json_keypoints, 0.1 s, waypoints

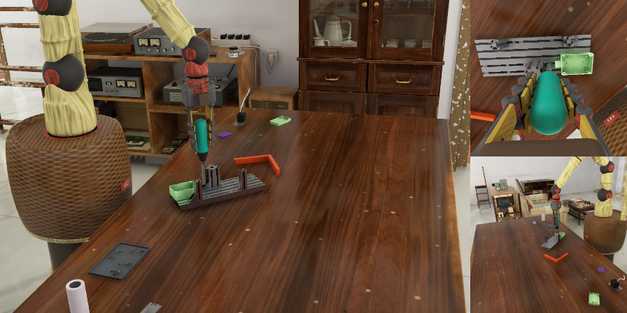R 491 -23 186, -1 1 -100, -76 -65 0, 36. Base. Camera 1052 -1520 809, -27 88 -39, 96 27 -4
{"arm": {"points": [491.8, -23.8, 305.6, 511.9, -4.8, 185.5, 469.5, -40.8, 185.6]}, "base": [0.0, 0.0, 0.000]}

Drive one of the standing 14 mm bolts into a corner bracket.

{"arm": {"points": [491.8, -23.4, 307.9, 498.6, -16.3, 187.9, 483.5, -29.4, 187.9]}, "base": [0.0, -0.5, 0.000]}
